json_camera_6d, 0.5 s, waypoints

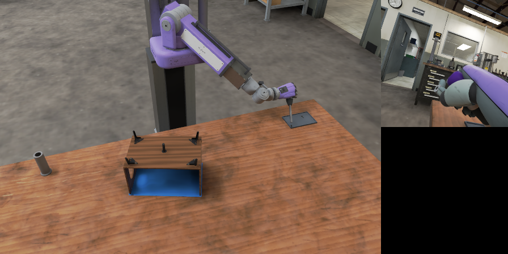R 546 -185 1686, 59 18 79, 75 -47 -46, 0, tips 36 65 102, 19 31 74, 5 29 74, -9 26 69, -20 27 68. Base. Camera 1031, -3 -77 -64
{"arm": {"position": [0.546, -0.185, 1.686], "rotation": [-0.289, -0.863, 0.414, 0.755, -0.471, -0.456], "gripper": 0.000, "thumb": [0.036, 0.065, 0.102], "index": [0.019, 0.031, 0.074], "middle": [0.005, 0.029, 0.074], "ring": [-0.009, 0.026, 0.069], "little": [-0.020, 0.027, 0.068]}, "base": [0.000, 0.000, 0.000]}

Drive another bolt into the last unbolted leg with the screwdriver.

{"arm": {"position": [0.544, -0.195, 1.676], "rotation": [-0.293, -0.877, 0.381, 0.749, -0.458, -0.479], "gripper": 0.000, "thumb": [0.034, 0.067, 0.101], "index": [0.019, 0.030, 0.067], "middle": [0.005, 0.030, 0.072], "ring": [-0.009, 0.029, 0.053], "little": [-0.018, 0.027, 0.053]}, "base": [0.000, 0.000, 0.000]}
